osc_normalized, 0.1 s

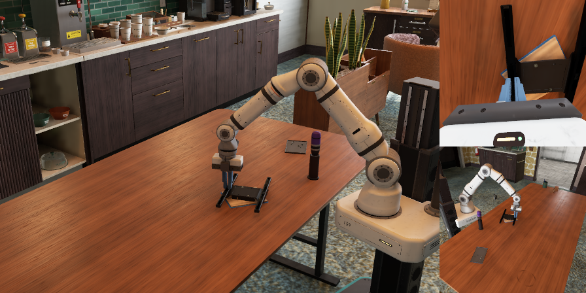R 376 -454 42, 0 1 -100, -58 81 1, 7. Base. Camera 1498 866 930, -59 -71 -39, -77 64 0

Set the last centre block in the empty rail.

[-0.001, 0.003, 0.001, 0.000, 0.000, 0.000, 1.00, 0.000, 0.000, 0.000]
